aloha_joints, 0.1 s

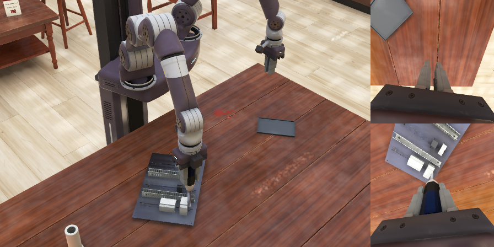R joints 38 31 21 86 0 42 -8, 408 -458 167, 0 0 -100, 50 87 0, 33. L joints 10 26 16 110 1 28 49, 413 251 152, 0 0 -100, -87 50 -1, 13. Torso joints 700. Base. Camera 860 -1362 1218, -35 68 -64, 89 46 1
[0.178, 0.455, 0.280, 1.924, 0.010, 0.484, 0.864, 0.14, 0.659, 0.547, 0.365, 1.492, 0.004, 0.733, -0.140, 0.35, 0.700, 0.000, 0.000, 0.000]

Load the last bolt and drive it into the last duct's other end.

[0.179, 0.456, 0.280, 1.925, 0.010, 0.483, 0.863, 0.14, 0.659, 0.554, 0.370, 1.492, 0.002, 0.721, -0.139, 0.00, 0.700, 0.000, 0.000, 0.001]
